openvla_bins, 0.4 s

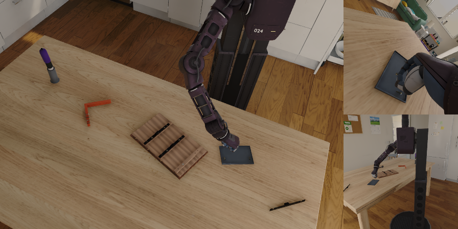R 260 150 1383, -6 61 79, 100 9 0, 0, tips 15 35 90, 16 45 91, 6 38 53, -8 36 48, -18 35 43. Base. Camera 1208, 6 -62 -79

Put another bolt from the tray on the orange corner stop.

129 117 114 128 128 128 0 128 128 128 128 128 128 128 128 128 128 128 128 128 128 128 128 128 128
